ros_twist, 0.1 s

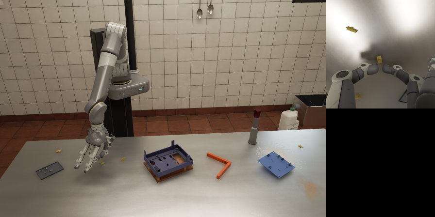R 506 -341 34, 4 -8 -100, 47 -88 9, 8, tips 0 -17 157, 30 125 157, 0 14 160, -30 125 157. Base. Camera 1587 -640 883, -75 47 -47, 54 84 -2

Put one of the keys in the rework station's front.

twist: {linear: {x: 0.016, y: 0.010, z: -0.033}, angular: {x: 0.00, y: 0.00, z: -0.16}}
gripper: {position: 0.008}
thumb: {thumb_x: 0.000, thumb_y: 0.000, thumb_z: 0.000}
index: {index_x: 0.000, index_y: 0.000, index_z: 0.000}
middle: {middle_x: 0.000, middle_y: 0.000, middle_z: 0.000}
ring: {ring_x: 0.000, ring_y: 0.000, ring_z: 0.000}
cmd_vel: {linear: {x: 0.000, y: 0.000}, angular: {z: 0.00}}
